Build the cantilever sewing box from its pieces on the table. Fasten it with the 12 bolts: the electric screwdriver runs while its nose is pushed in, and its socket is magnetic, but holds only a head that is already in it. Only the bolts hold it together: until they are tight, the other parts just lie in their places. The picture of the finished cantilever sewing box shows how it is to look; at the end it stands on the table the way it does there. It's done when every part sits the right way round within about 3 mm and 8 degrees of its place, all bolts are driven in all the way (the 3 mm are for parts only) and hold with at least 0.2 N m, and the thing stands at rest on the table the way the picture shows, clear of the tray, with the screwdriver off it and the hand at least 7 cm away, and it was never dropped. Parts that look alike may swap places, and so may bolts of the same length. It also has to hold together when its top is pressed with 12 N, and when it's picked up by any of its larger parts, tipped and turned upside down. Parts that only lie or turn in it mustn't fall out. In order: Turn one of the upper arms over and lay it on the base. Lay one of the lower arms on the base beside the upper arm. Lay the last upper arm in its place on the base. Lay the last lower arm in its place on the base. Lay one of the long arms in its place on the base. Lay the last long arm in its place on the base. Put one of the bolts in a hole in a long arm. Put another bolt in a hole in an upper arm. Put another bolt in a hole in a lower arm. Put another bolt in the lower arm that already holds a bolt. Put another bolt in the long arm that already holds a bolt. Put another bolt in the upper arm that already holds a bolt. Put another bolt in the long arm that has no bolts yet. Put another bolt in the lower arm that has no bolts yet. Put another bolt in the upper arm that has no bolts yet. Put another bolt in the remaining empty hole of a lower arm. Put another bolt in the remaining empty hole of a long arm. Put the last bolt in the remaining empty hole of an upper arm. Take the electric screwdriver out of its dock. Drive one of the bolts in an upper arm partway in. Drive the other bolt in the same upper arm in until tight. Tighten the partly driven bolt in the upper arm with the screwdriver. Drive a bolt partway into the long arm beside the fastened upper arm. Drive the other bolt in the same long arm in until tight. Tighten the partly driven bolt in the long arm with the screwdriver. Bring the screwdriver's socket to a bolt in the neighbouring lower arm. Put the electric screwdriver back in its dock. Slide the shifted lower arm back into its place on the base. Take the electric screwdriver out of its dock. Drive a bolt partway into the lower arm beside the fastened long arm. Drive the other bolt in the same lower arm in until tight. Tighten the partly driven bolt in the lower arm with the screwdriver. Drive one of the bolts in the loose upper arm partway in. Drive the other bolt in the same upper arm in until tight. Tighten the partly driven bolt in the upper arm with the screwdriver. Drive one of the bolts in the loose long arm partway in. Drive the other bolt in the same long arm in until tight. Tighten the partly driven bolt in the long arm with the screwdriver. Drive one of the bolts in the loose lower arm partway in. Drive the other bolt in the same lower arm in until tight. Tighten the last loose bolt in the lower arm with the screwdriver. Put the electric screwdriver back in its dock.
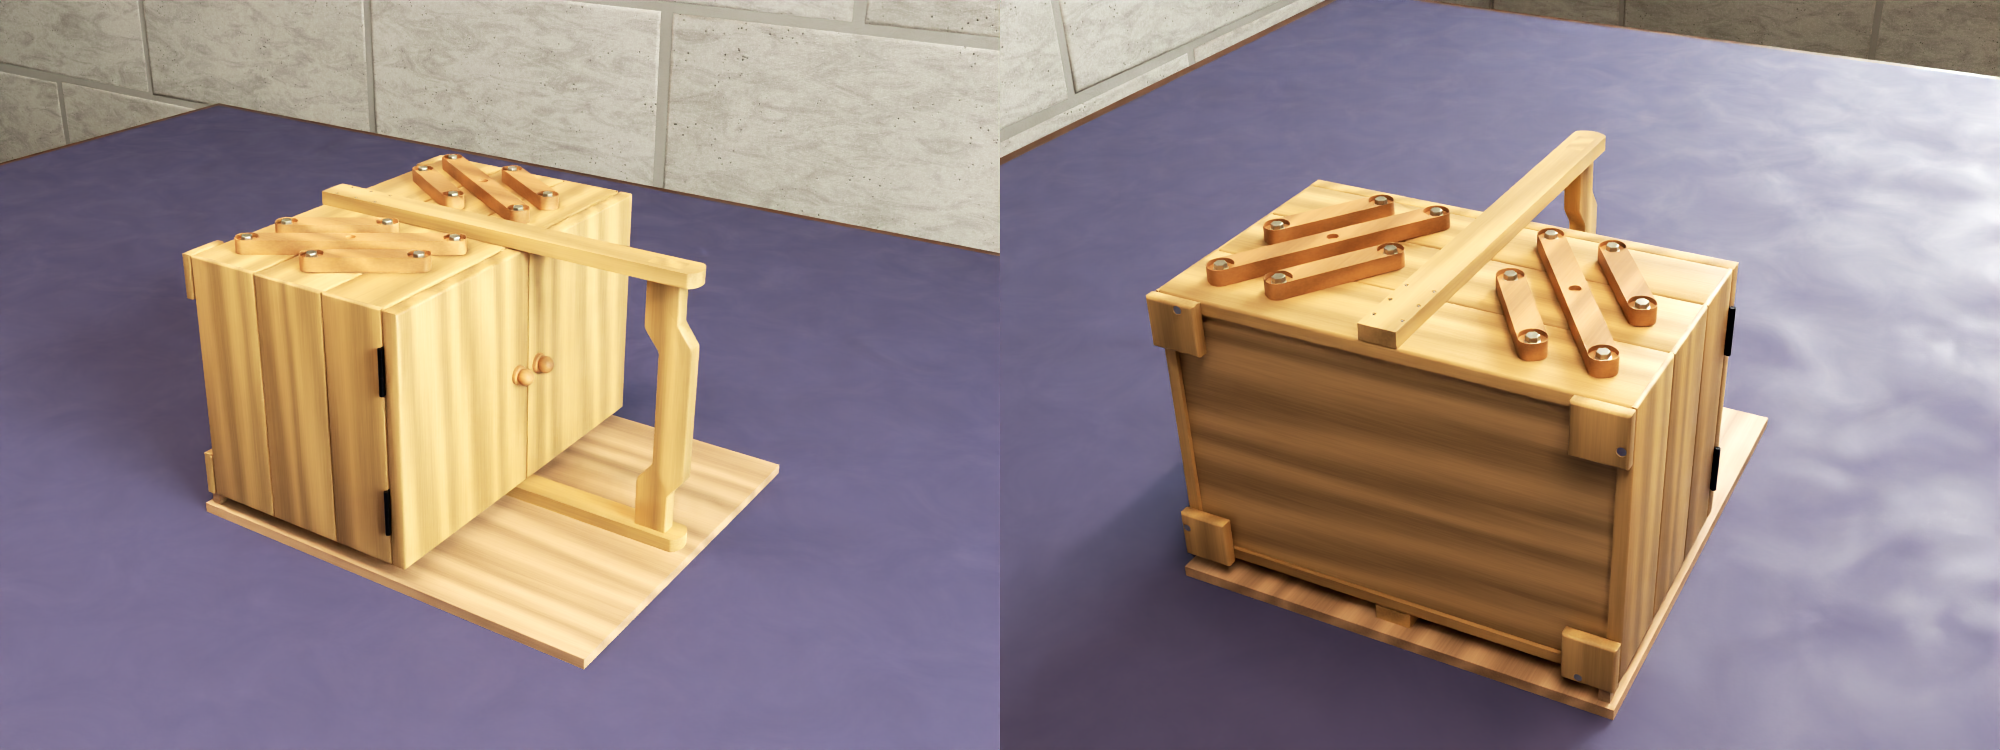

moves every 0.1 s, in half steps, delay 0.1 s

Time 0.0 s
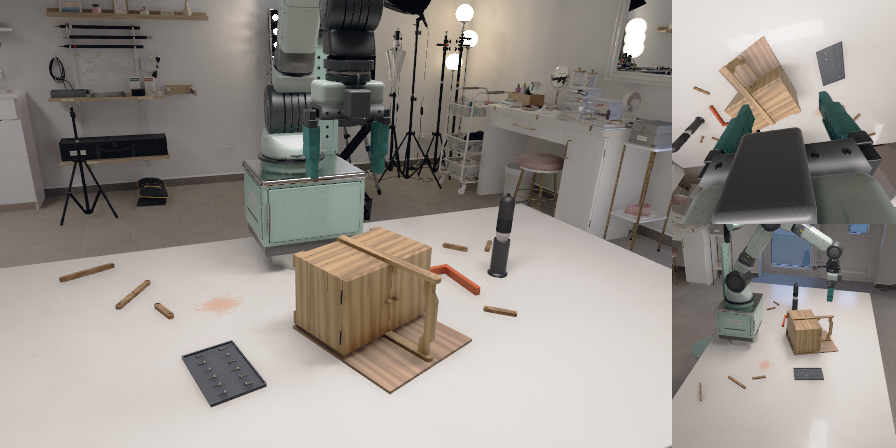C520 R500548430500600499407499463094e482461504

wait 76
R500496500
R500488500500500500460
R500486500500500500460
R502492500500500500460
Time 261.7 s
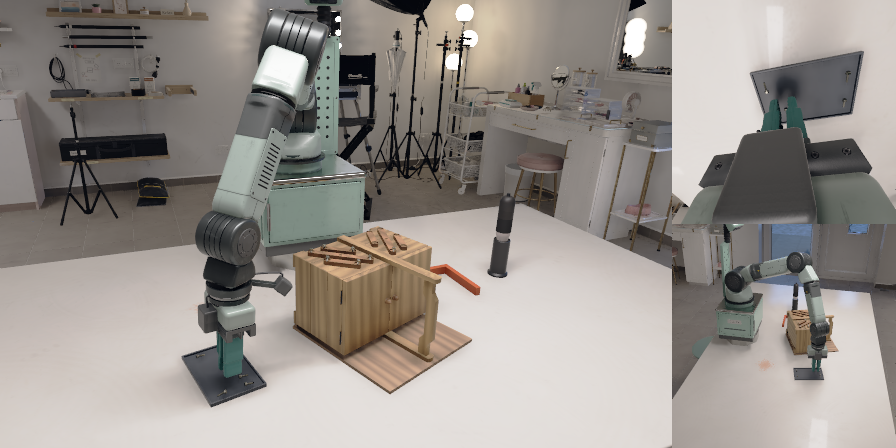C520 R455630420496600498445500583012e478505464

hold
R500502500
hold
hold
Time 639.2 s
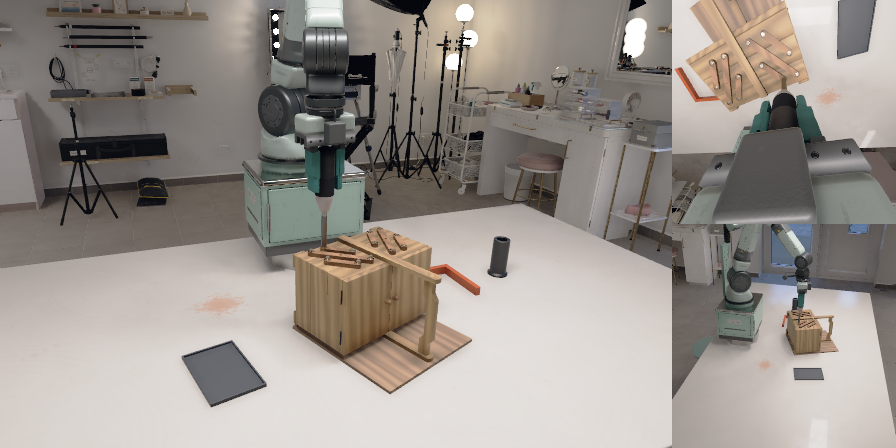C520 R492565466501600500413501451035e485453527

hold
hold
hold
R500508498
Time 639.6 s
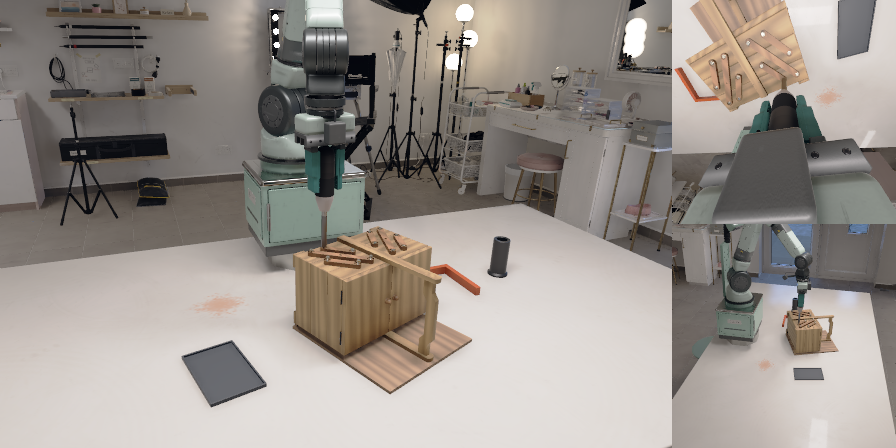C520 R492565466501600500413501451035e485453527

hold
hold
R498506500
hold
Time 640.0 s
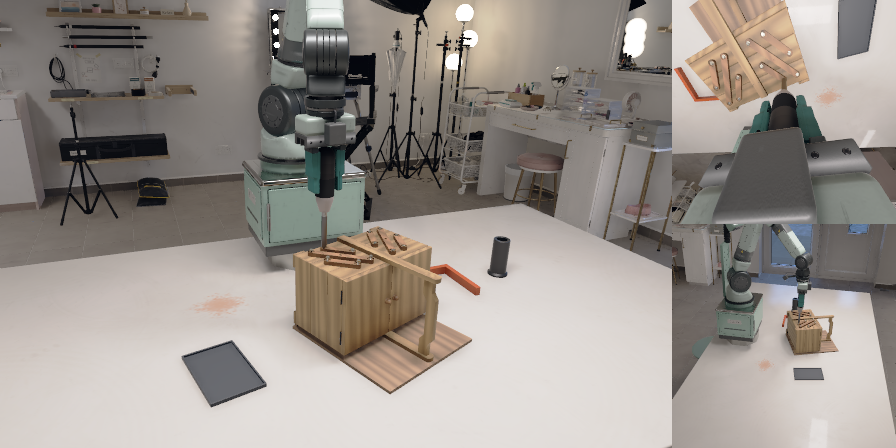C520 R492565466501600501413501451035e486453526

hold
hold
hold
hold
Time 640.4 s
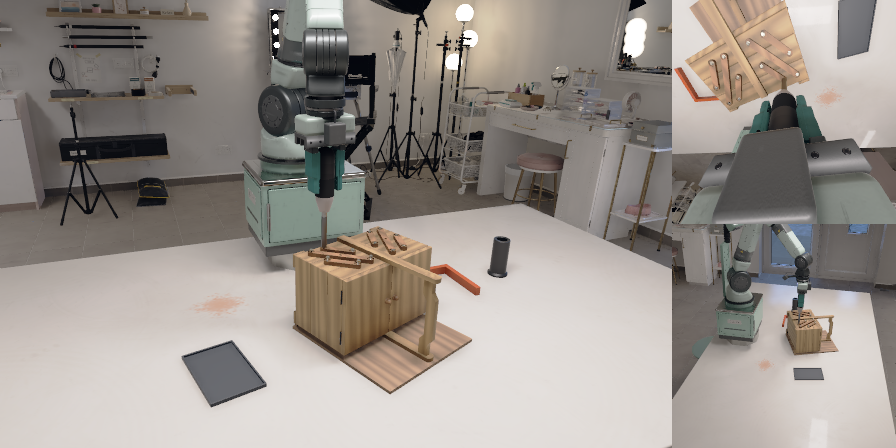C520 R492565466501600501413501451035e486453526

hold
R498508498
hold
hold
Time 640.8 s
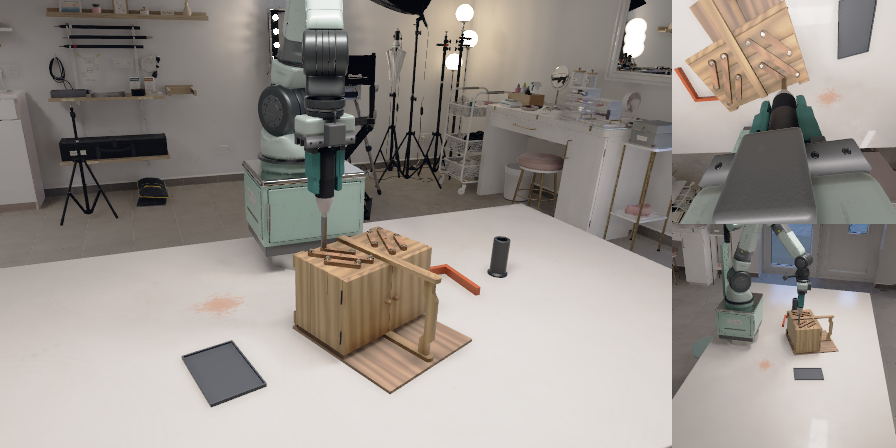C520 R492565466501600501413501451035e486453526

R500506500
hold
hold
hold
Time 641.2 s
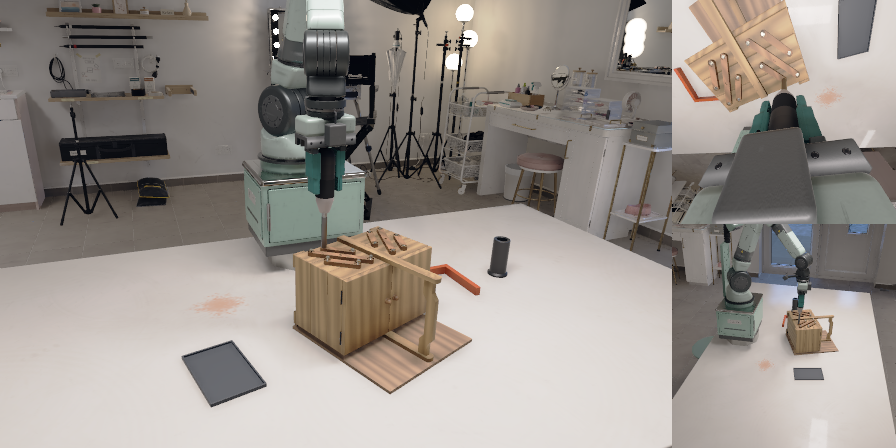C520 R492566466501600501413501451035e486453526

hold
hold
R498508500
hold
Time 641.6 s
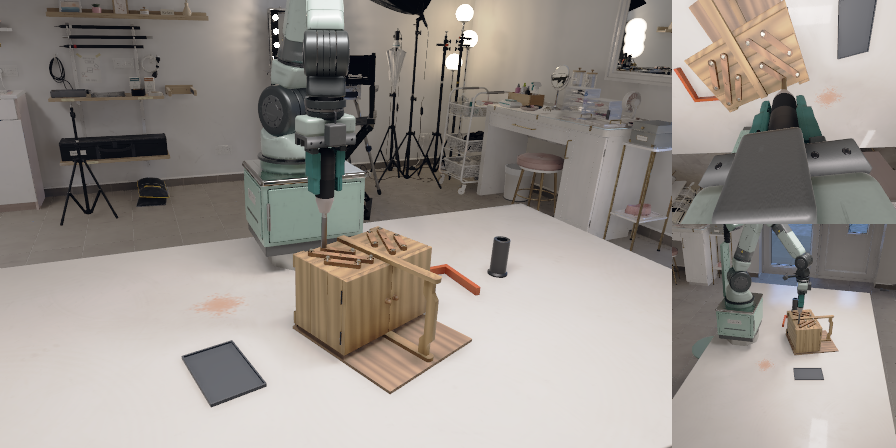C520 R492566466501600501413501451035e486453526

hold
hold
hold
hold
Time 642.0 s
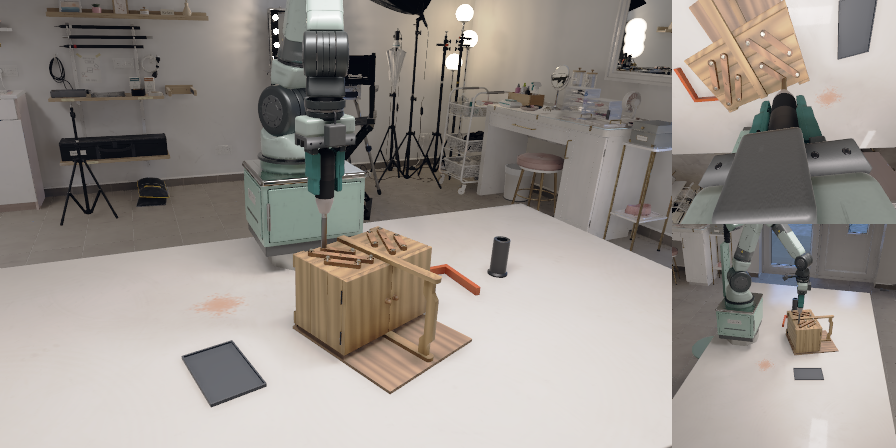C520 R492566466501600500413501451035e486453526

hold
hold
hold
hold
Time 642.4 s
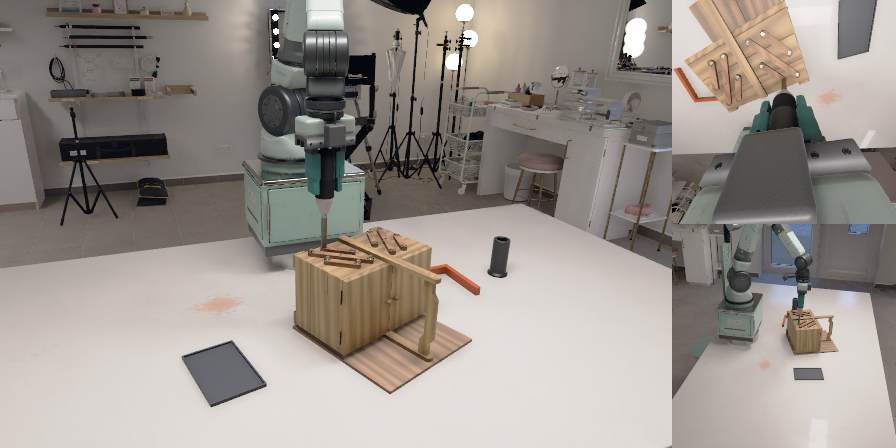C520 R492566466501600500413501451035e486453526

R498506498
hold
R498508498
hold
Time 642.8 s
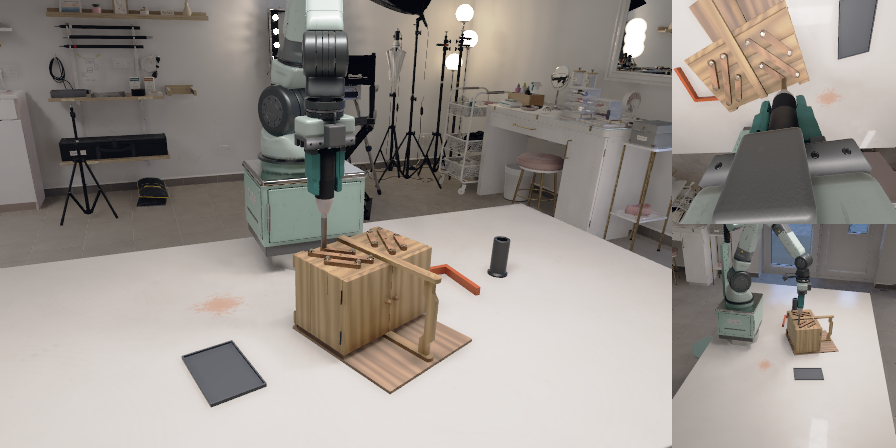C520 R492566466501600501413501451035e486453526

hold
hold
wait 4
R500502500
R500494500
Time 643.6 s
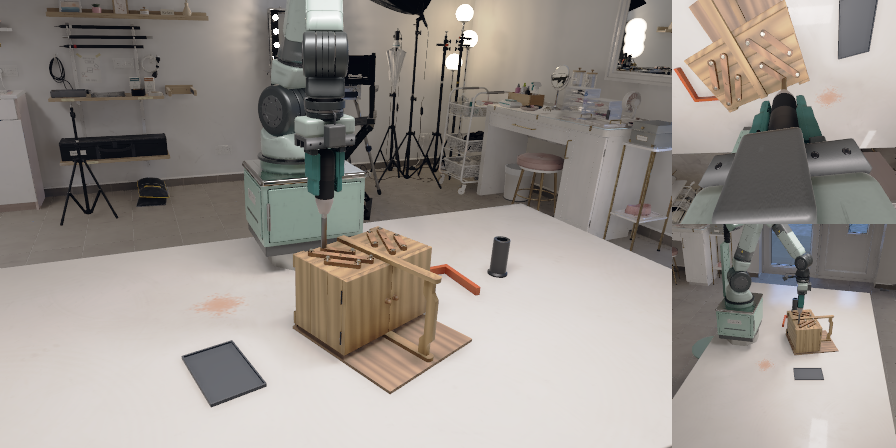C520 R492566466501600501413501451035e486453526

R500482498
R502470498
R517470492
R538482485
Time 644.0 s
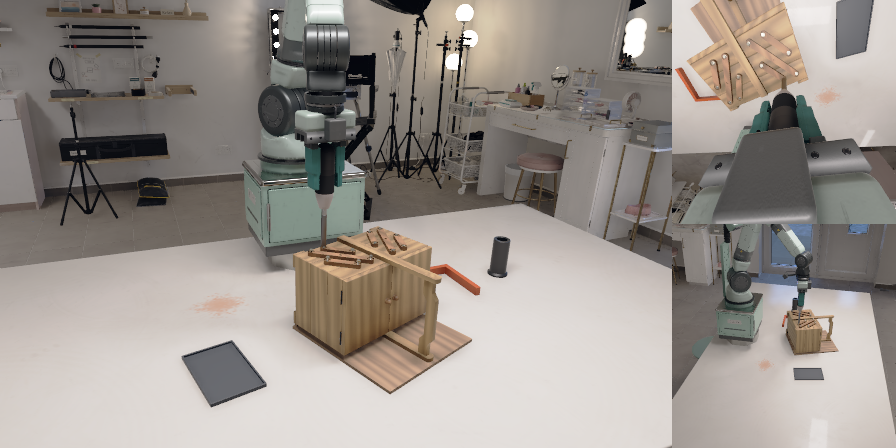C520 R493562465500600500413500451035e484452529

R554496478
R564498475e545514482
R555498481
R534498488
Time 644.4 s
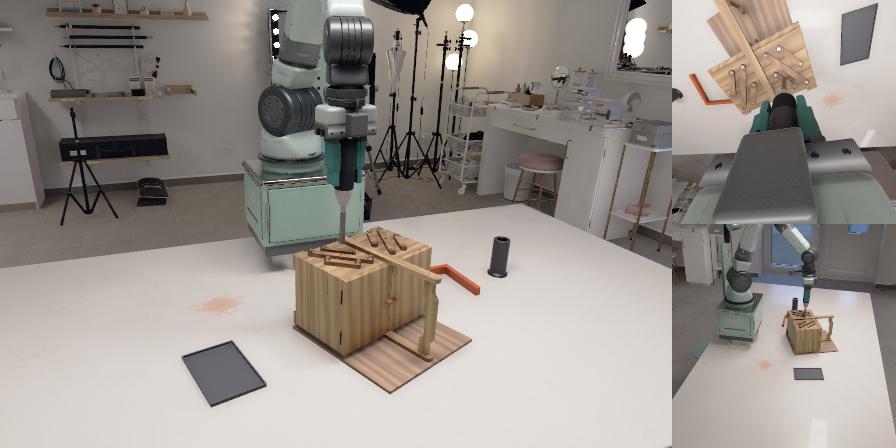C520 R503561461500600500413500452035e490454526

R515498495
hold
hold
hold
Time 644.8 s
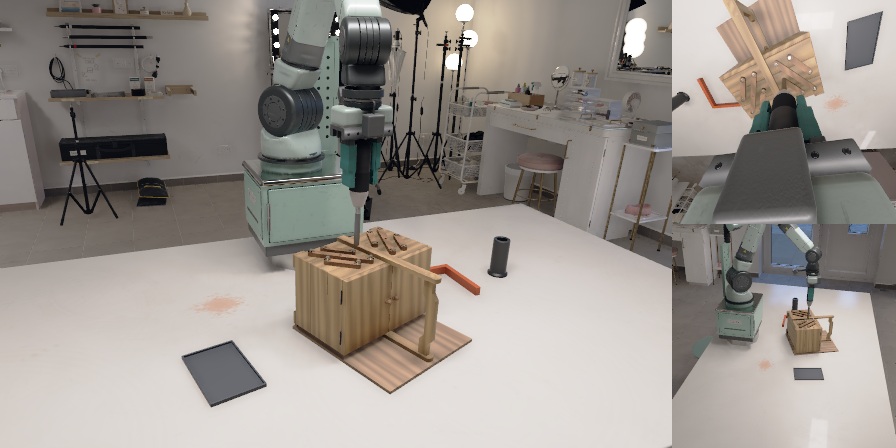C520 R507560460500600500413500451035e493455525

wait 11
R498500502
R497502505
R495504507
R495506507
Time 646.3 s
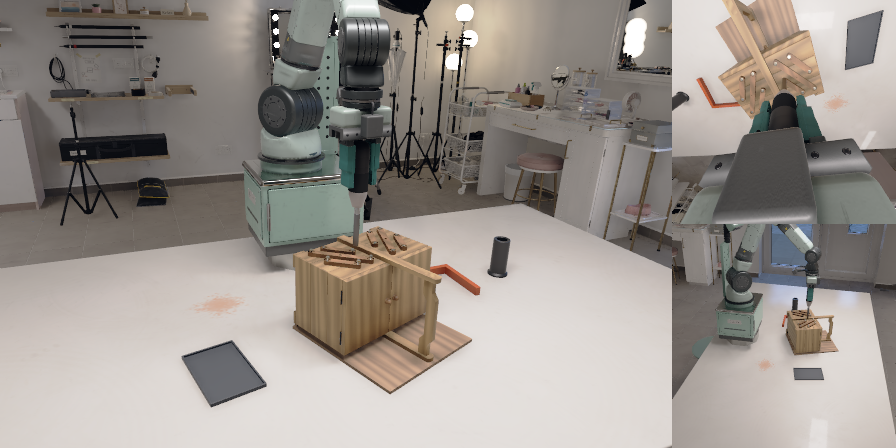C520 R507561460500600500413500451035e493455525

R495506507
R495504507
R495504507
R497504505
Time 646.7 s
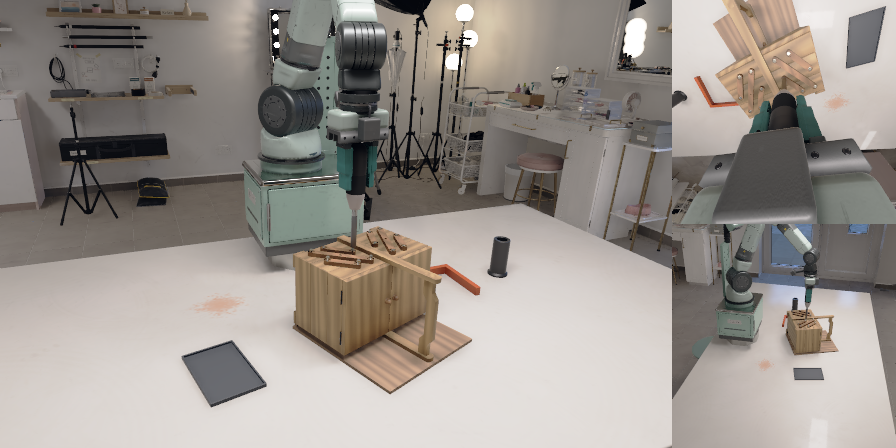C520 R506563462500600500413500451035e492455525

R500504502
R500504500
R500504500
R500504500
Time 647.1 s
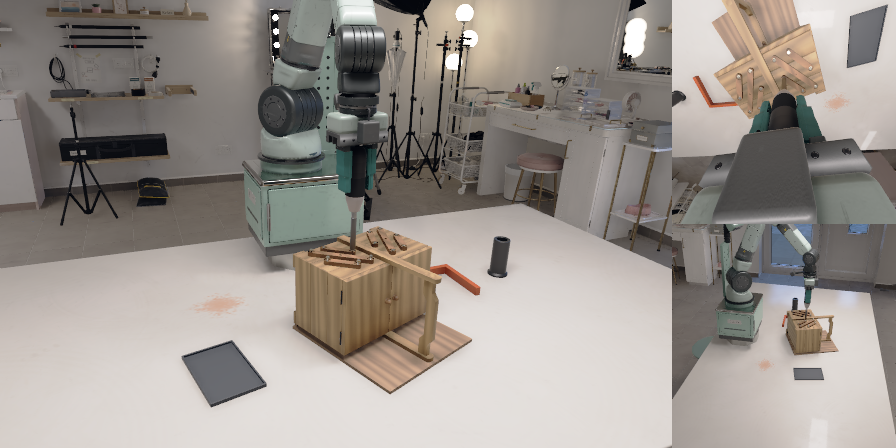C520 R506564462500600500413500451035e492455525

R500508500
R500510500
R500510500
R500510500
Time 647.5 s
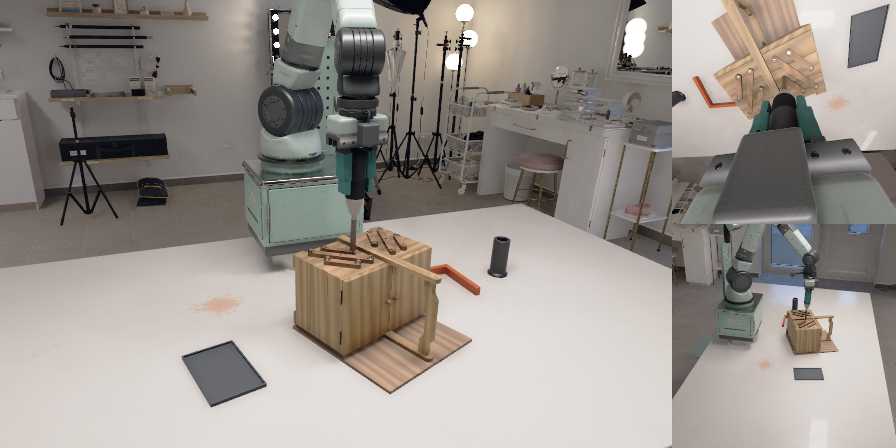C520 R506565462500600500413500452035e493455525

hold
hold
hold
hold
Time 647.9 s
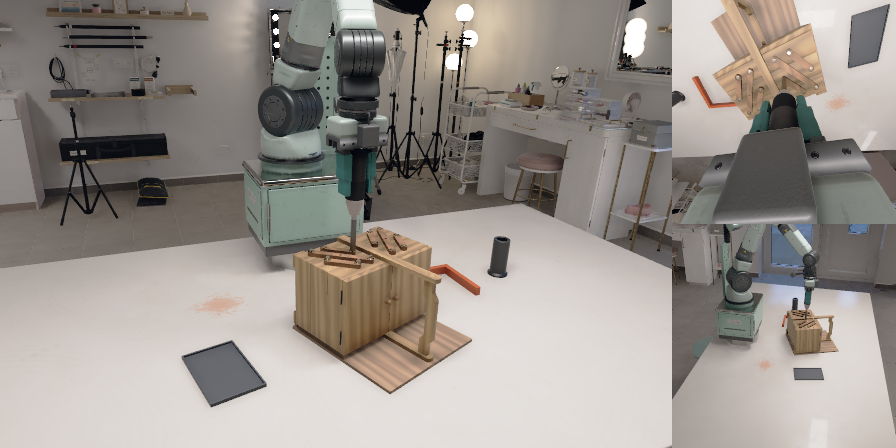C520 R506565462500600500413501451035e493455524

R500508500
hold
hold
hold
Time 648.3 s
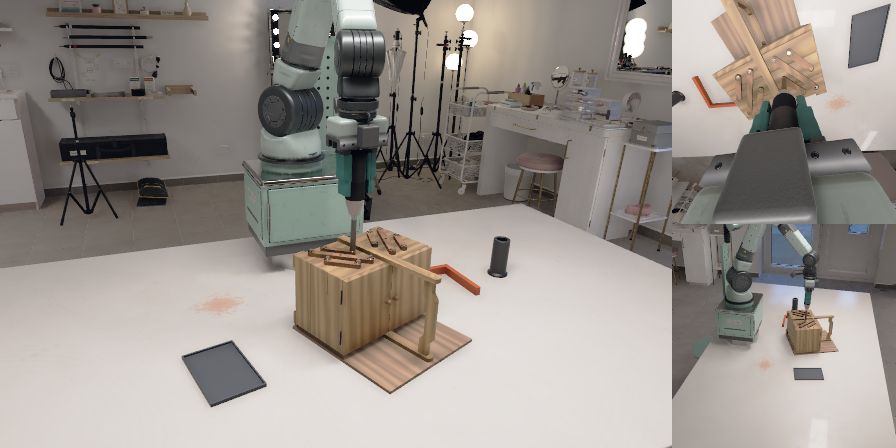C520 R506565462500600500413501451035e493455524

hold
hold
hold
hold
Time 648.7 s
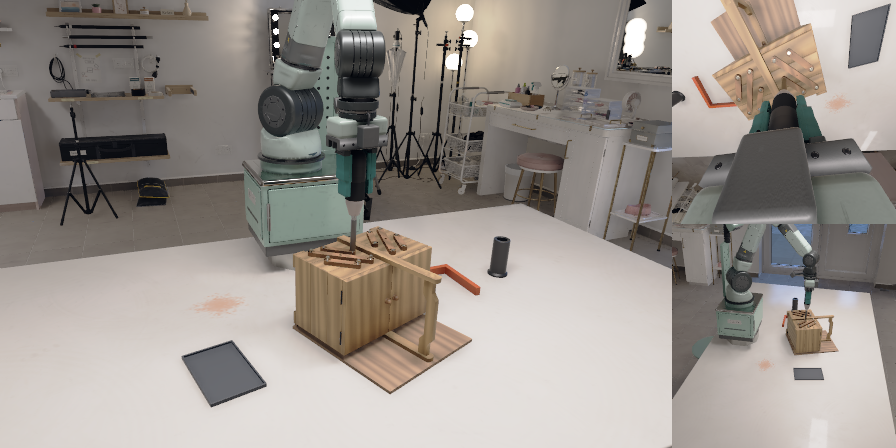C520 R506565462500600500413501451035e493455524

hold
hold
hold
R500508500
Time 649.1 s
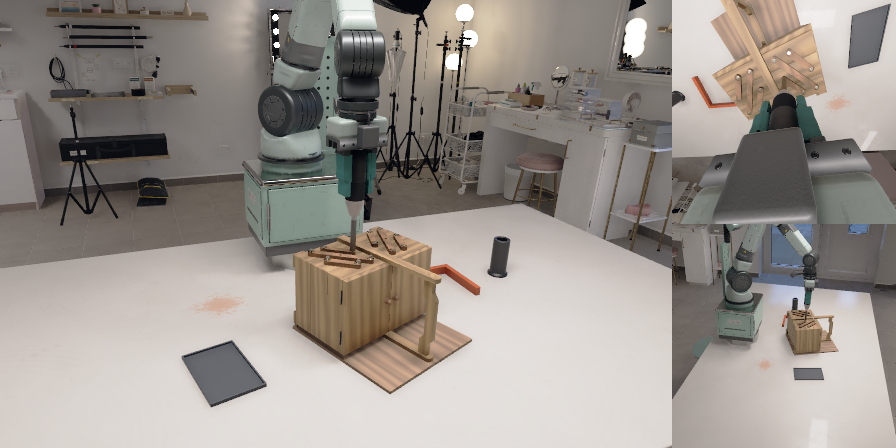C520 R506566462500600500413501451035e493455524

hold
hold
hold
hold
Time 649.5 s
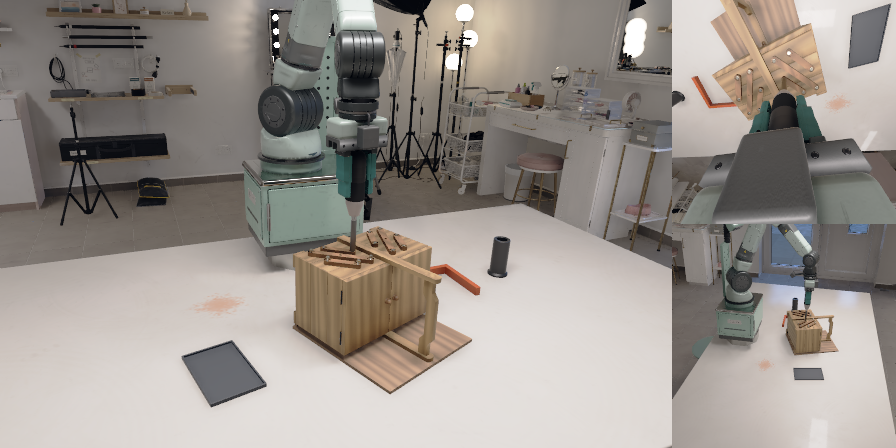C520 R506566462500600501413501451035e493455524

hold
hold
hold
hold
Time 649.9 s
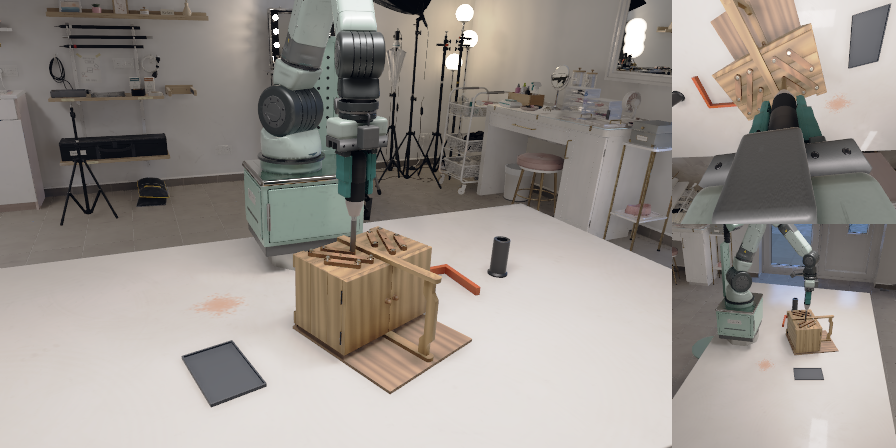C520 R506566462500600500413501451035e493455524

R500508500
hold
hold
hold
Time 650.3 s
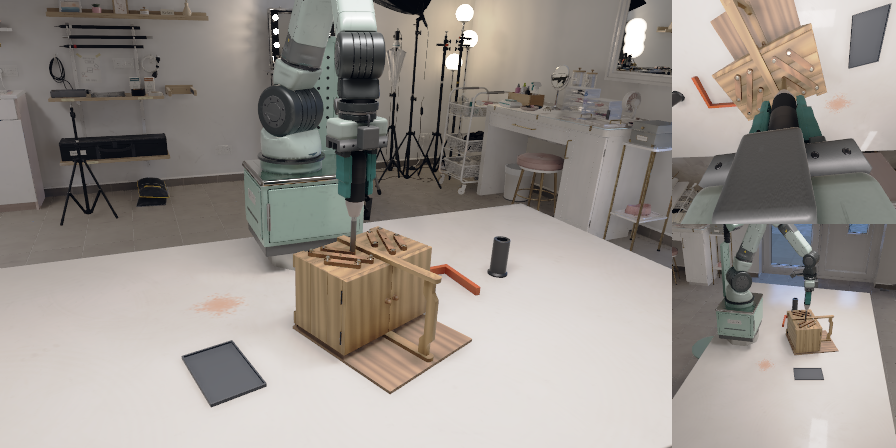C520 R506566462500600501413501451035e494456524

hold
hold
hold
R500508500498500500500
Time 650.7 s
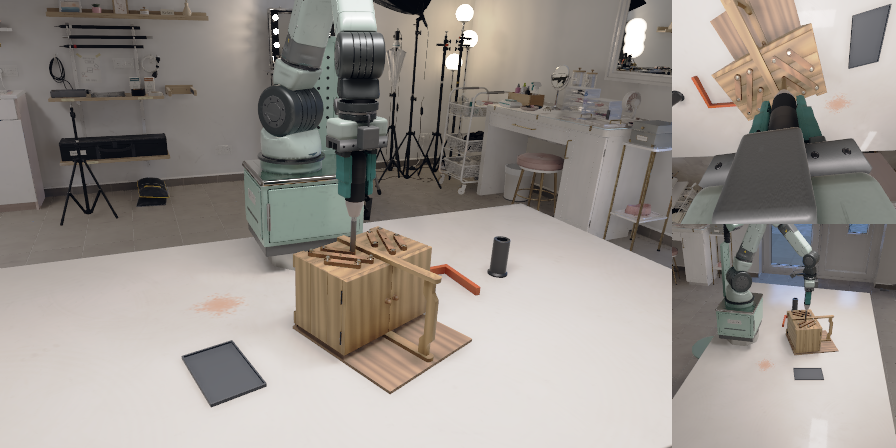C520 R506566462500600501413501451035e494455524

hold
hold
hold
hold
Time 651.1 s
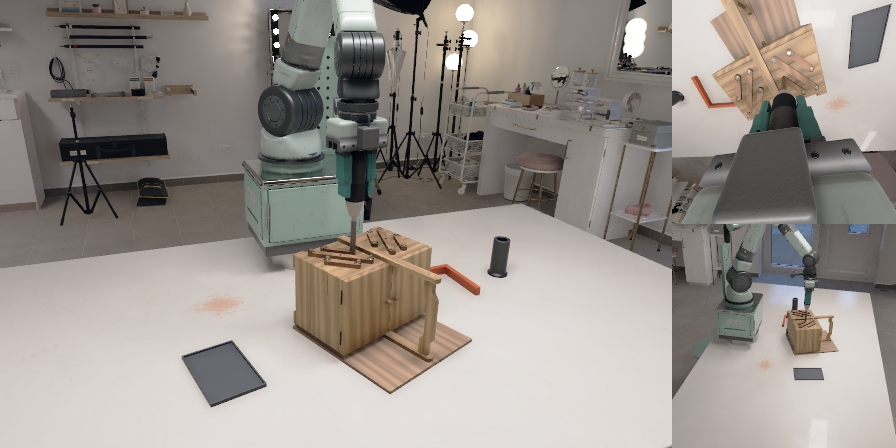C520 R506566462500600500413501451035e494455524

hold
hold
hold
hold
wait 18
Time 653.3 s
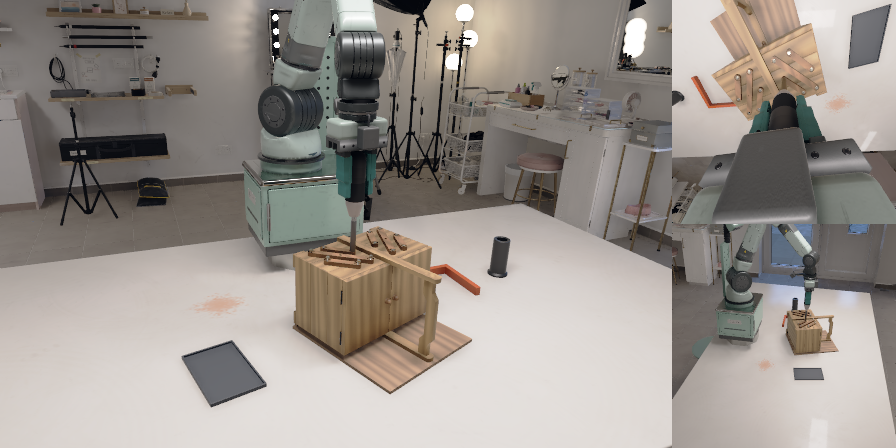C520 R506566462500600500413501451035e494455524

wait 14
R500502500
R500496500
R500484500
R502472500
R510470490
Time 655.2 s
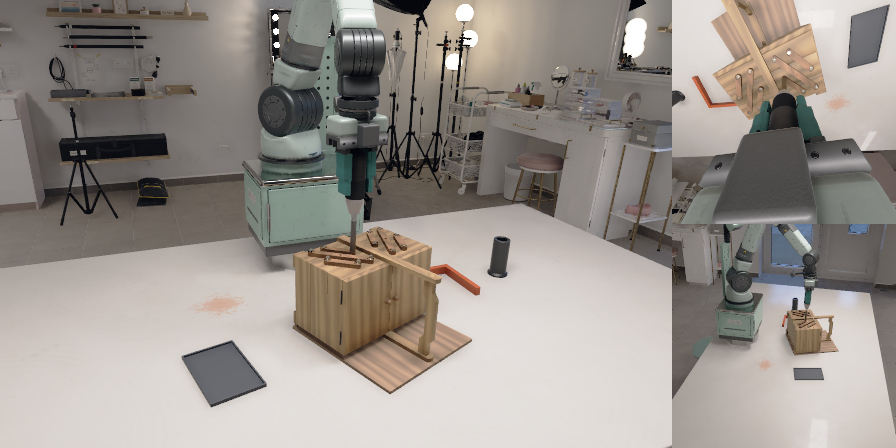C520 R506565462500600500413500451035e493455525

R521482475
R530492460
R539496452
R536498457
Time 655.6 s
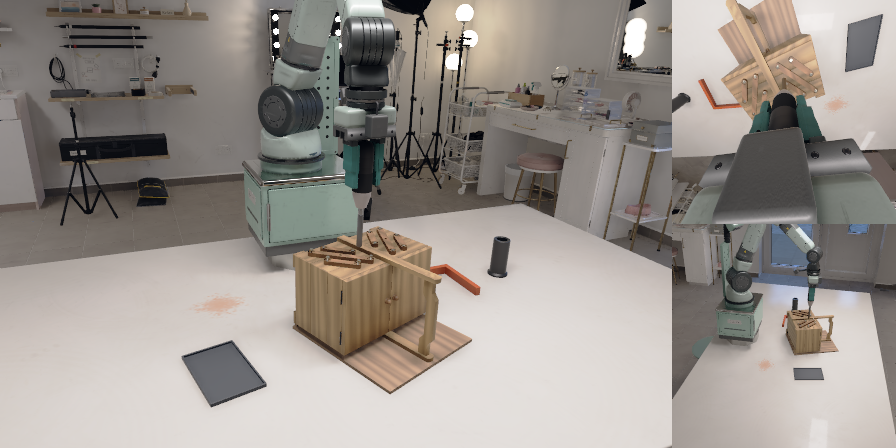C520 R509561458500600500413500451035e495456523

R524498472
R511498487
hold
hold
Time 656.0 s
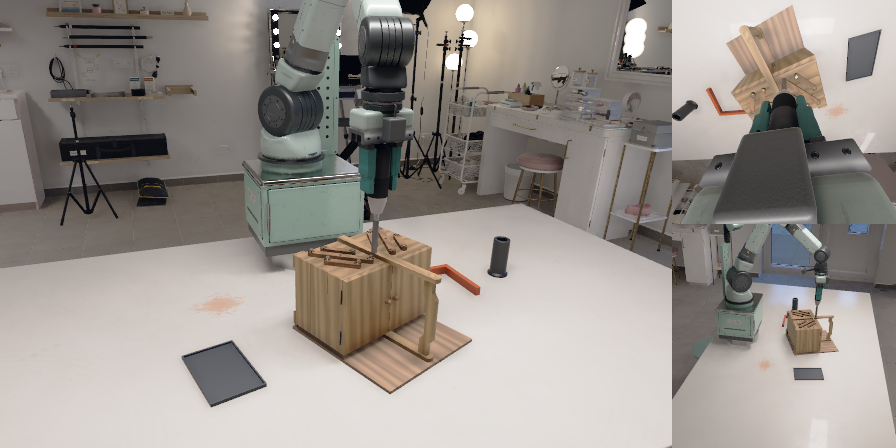C520 R515560451500600500413500451035e499459519

hold
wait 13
R498498502
R497500507
R494504512
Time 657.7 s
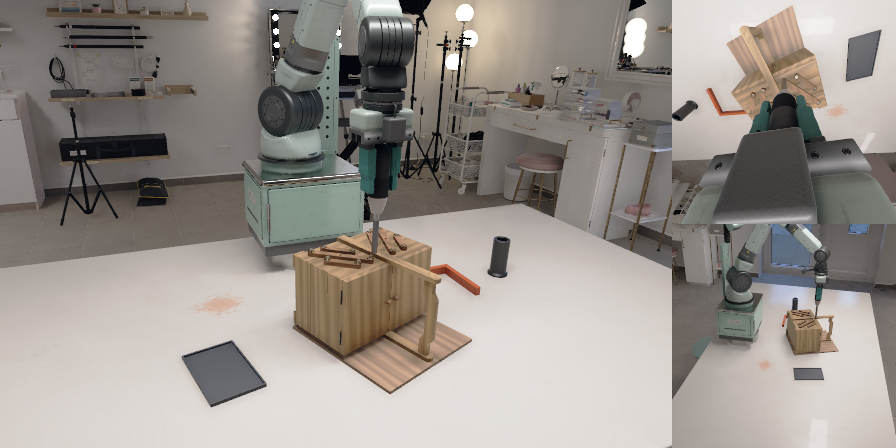C520 R515561452500600500413500451035e499459519

R495506513
R496506511
R497506507
hold
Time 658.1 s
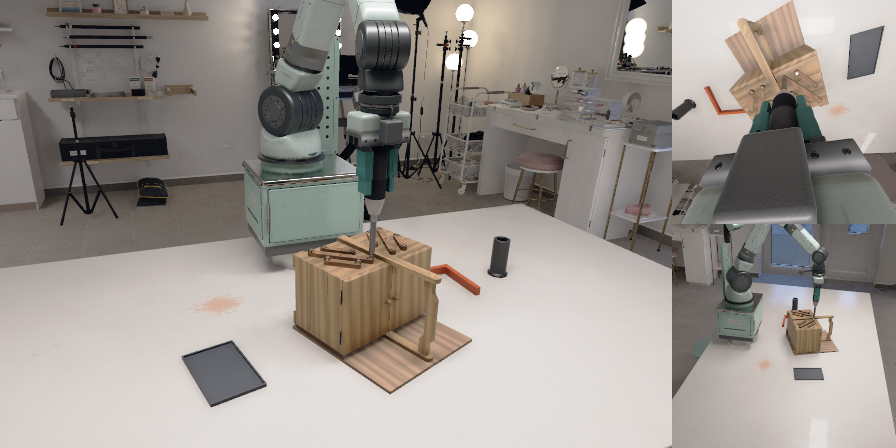C520 R514562454500600500413500451035e498458520

R498500502
hold
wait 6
R500500500
R500502500
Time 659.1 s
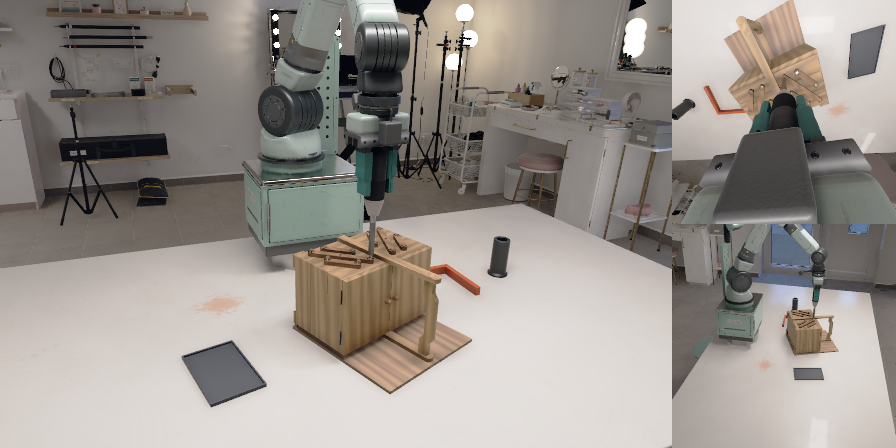C520 R514563454500600500413500451035e498458520

R500504500
R500504500
R500502498
hold
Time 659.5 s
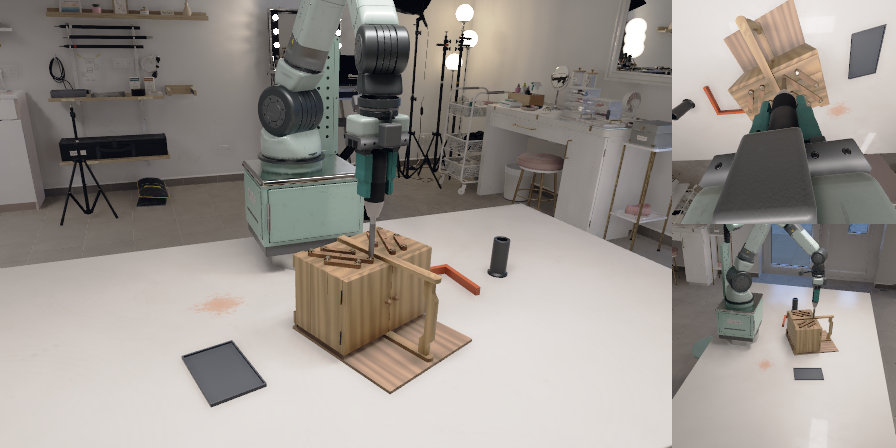C520 R514564454500600500413500451035e499458520

hold
R498498498
R498502498
R500506500
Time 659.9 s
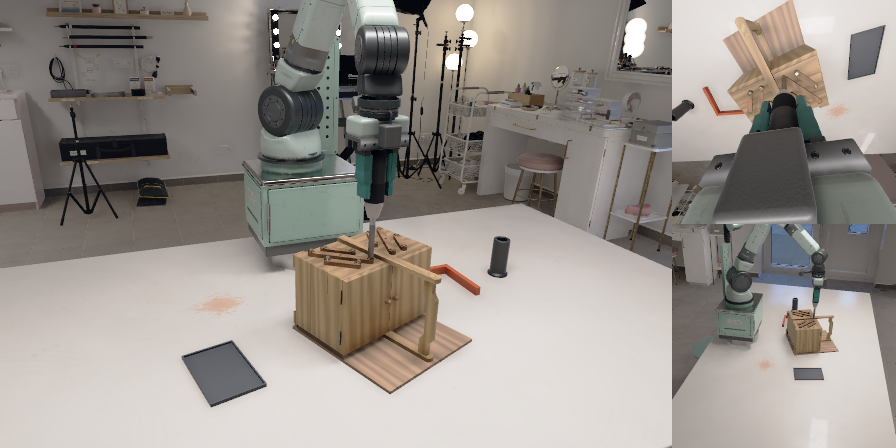C520 R514564454500600499413500451035e499458520

R500508500
R500508500
R500508500
hold
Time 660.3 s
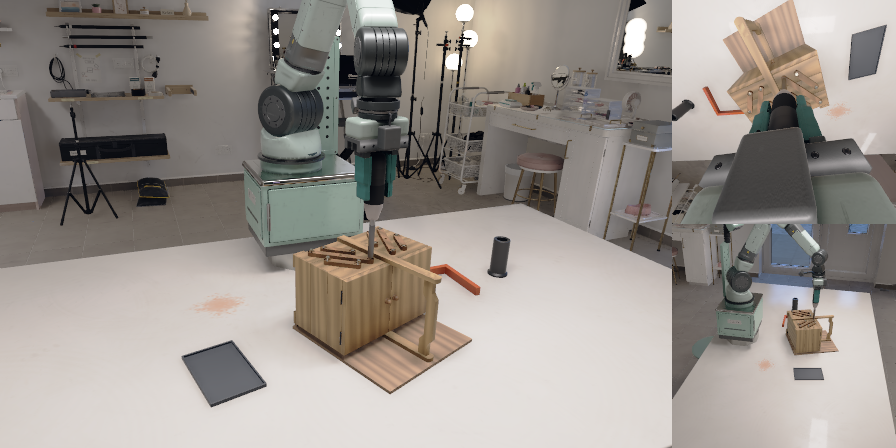C520 R513564454500600500413500451035e499459519

hold
hold
R500508502
hold
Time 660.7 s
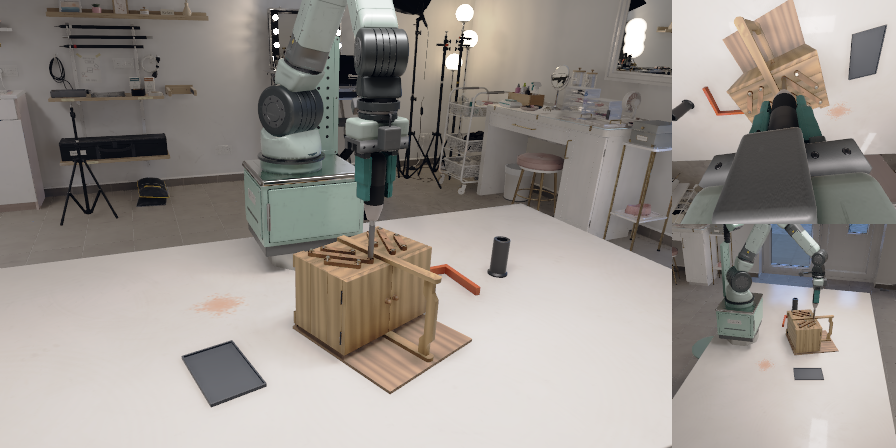C520 R513564454500600500413500451035e499459519

hold
R500506500
hold
hold
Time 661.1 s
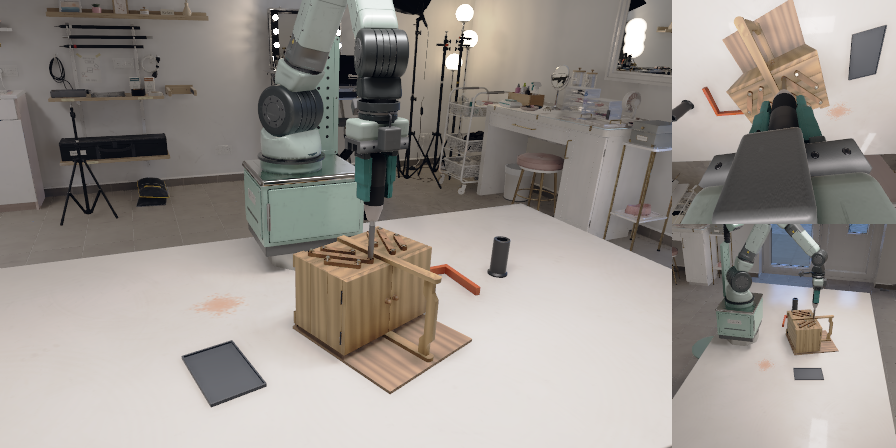C520 R514565454500600500413500451035e499459519

hold
hold
hold
hold
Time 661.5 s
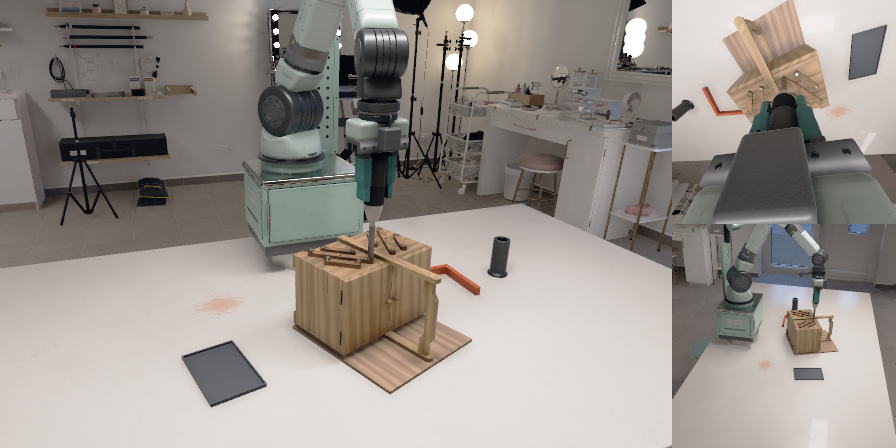C520 R514565454500600500413500451035e499459519

hold
hold
R500502500
R500496500
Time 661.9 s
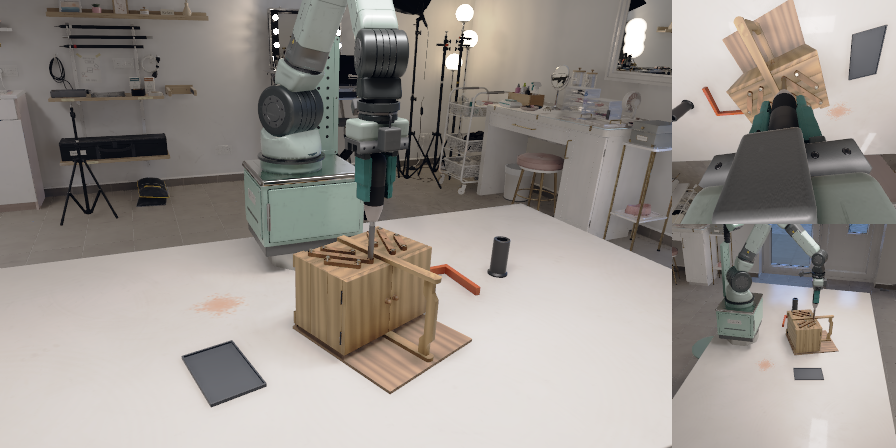C520 R514565454500600500413500451035e499459519

R498486500
R496476501
R484472502
R464484502
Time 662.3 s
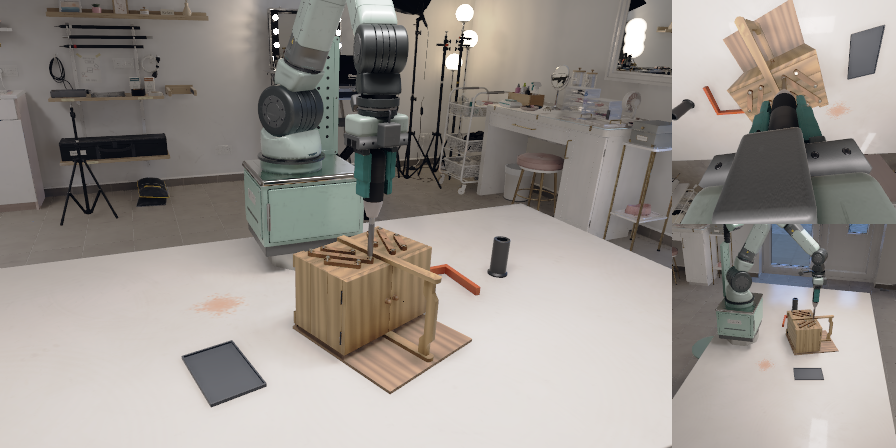C520 R513562454500600500413500451035e498458520

R440494505
R420498508
R413498513
R421498516
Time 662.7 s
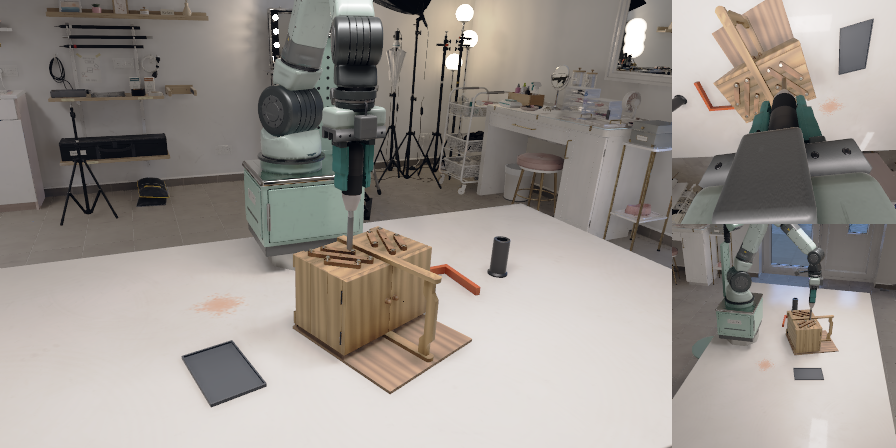C520 R501560455500600500413500451035e492456522

R443498513
R467498507
R484498503
hold
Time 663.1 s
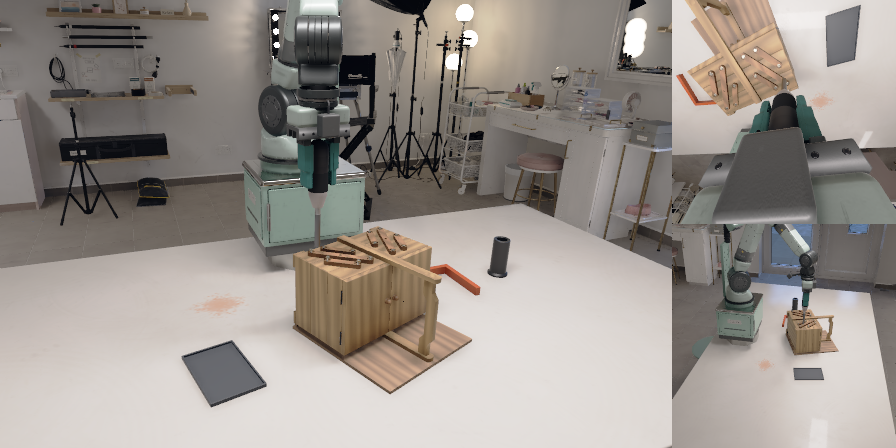C520 R489561458500600500413500451035e486454524

hold
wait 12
R498498502
R495500505
R494502508
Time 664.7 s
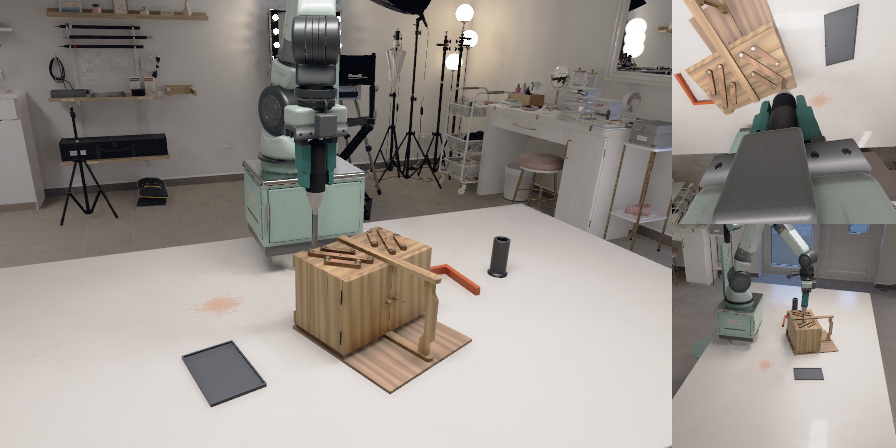C520 R488561458500600500413500451035e486454524

R492506510
R492506510
R495504507
R497502505
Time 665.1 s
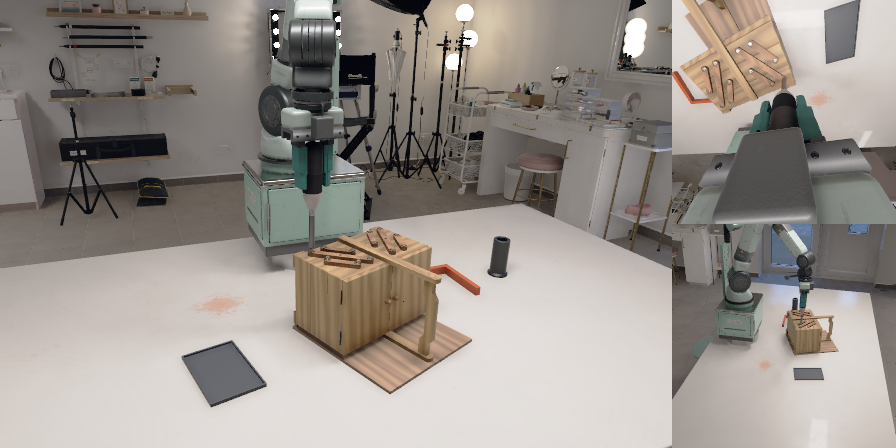C520 R487562460500600500413500451035e485453525

hold
hold
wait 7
R502500500
hold
